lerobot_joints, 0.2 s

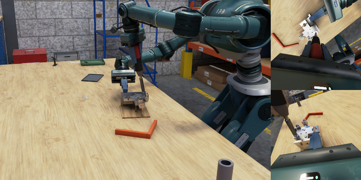R joints 50 14 -57 61 113 -58 100, 527 70 844, -6 93 -37, 100 6 0, 0. L joints 95 27 -87 82 -75 99 14, 478 103 990, -20 -7 -98, -66 -73 18, 31. Torso joints 363. Base. Camera 585 1378 1267, -7 -95 -31, -100 7 1
{"right_j1.pos": 50.1, "right_j2.pos": 14.2, "right_j3.pos": -57.4, "right_j4.pos": 61.1, "right_j5.pos": 113.5, "right_j6.pos": -58.1, "right_j7.pos": 100.2, "right_grip.pos": 0, "left_j1.pos": 94.6, "left_j2.pos": 26.9, "left_j3.pos": -86.8, "left_j4.pos": 82.1, "left_j5.pos": -74.9, "left_j6.pos": 98.9, "left_j7.pos": 14.4, "left_grip.pos": 28, "t1.pos": 362.8, "forward.pos": 0.0, "left.pos": 0.0, "turn_left.pos": 0.0}

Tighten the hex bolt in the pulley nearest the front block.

{"right_j1.pos": 50.1, "right_j2.pos": 14.1, "right_j3.pos": -57.7, "right_j4.pos": 60.6, "right_j5.pos": 113.1, "right_j6.pos": -58.2, "right_j7.pos": 100.3, "right_grip.pos": 0, "left_j1.pos": 94.1, "left_j2.pos": 26.8, "left_j3.pos": -87.1, "left_j4.pos": 82.0, "left_j5.pos": -75.2, "left_j6.pos": 98.6, "left_j7.pos": 14.2, "left_grip.pos": 0, "t1.pos": 362.4, "forward.pos": 0.0, "left.pos": 0.0, "turn_left.pos": 0.0}
